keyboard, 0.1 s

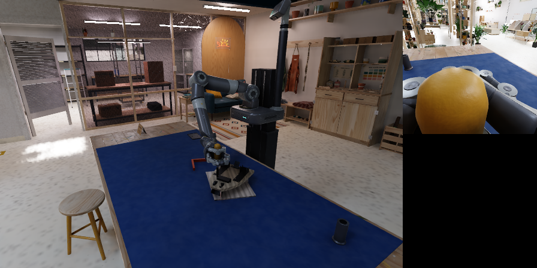R 81 487 963, 17 2 -98, -98 2 -17, 0, tips 0 -11 173, 30 -42 62, 0 4 175, -30 -41 63. Base. Camera 690, -1 33 94, 100 2 0

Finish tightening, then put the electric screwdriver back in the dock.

-
